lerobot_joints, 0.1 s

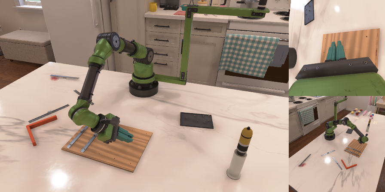R joints 12 56 13 71 -6 101 43, 445 93 53, -41 60 -69, 91 21 -37, 6. Camera 988 351 632, -79 -28 -54, -33 95 -1
{"j1.pos": 11.7, "j2.pos": 56.5, "j3.pos": 13.3, "j4.pos": 71.3, "j5.pos": -6.0, "j6.pos": 100.9, "j7.pos": 43.2, "grip.pos": 7}

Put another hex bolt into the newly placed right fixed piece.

{"j1.pos": 20.5, "j2.pos": 61.9, "j3.pos": 15.4, "j4.pos": 65.4, "j5.pos": -3.2, "j6.pos": 105.2, "j7.pos": 34.7, "grip.pos": 0}
